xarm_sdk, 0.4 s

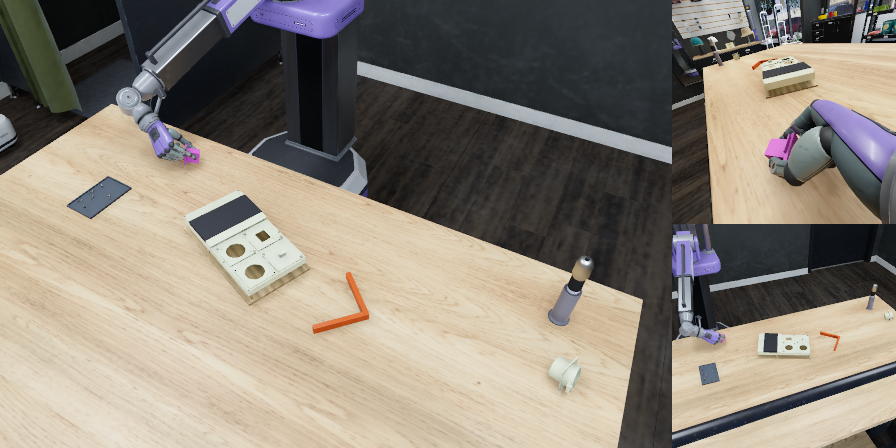R 710 65 39, -46 58 -67, 78 62 0, 7, tips 15 26 122, 16 63 122, 7 32 70, -8 28 64, -17 31 56. Base. Camera 1632 1032 1021, -63 -33 -71, -47 88 1
arm.set_servo_cartesian([710.2, 64.7, 38.9, 179.7, -47.7, 128.7])
arm.set_gripper_position(63)
arm.move_thumb(15.1, 25.6, 121.6)
arm.move_index(15.9, 63.0, 122.4)
arm.move_middle(6.6, 32.2, 70.4)
arm.move_ring(-8.1, 28.4, 64.4)
arm.move_little(-17.0, 31.3, 56.3)
base.move(0.0, 0.0, 0.0)

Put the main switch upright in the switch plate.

arm.set_servo_cartesian([711.5, 64.0, 45.5, 179.6, -47.7, 128.7])
arm.set_gripper_position(0)
arm.move_thumb(16.5, 38.3, 118.1)
arm.move_index(17.5, 53.2, 120.4)
arm.move_middle(6.6, 31.8, 70.1)
arm.move_ring(-8.2, 29.3, 62.7)
arm.move_little(-16.5, 31.3, 57.1)
base.move(0.0, -0.1, 0.0)
